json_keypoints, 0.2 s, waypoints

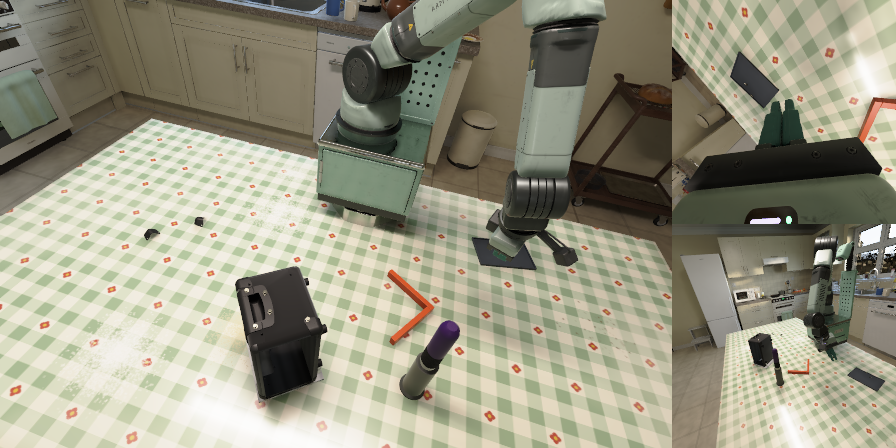R 216 325 155, -37 20 -91, 81 -40 -42, 6. Camera 764 76 651, -70 -14 -70, -28 95 9
{"arm": {"points": [260.3, 300.3, 264.0, 205.4, 330.1, 160.7, 226.6, 319.5, 149.7]}}

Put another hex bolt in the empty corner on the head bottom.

{"arm": {"points": [293.1, 250.7, 274.8, 239.2, 293.1, 175.8, 254.8, 285.2, 166.0]}}
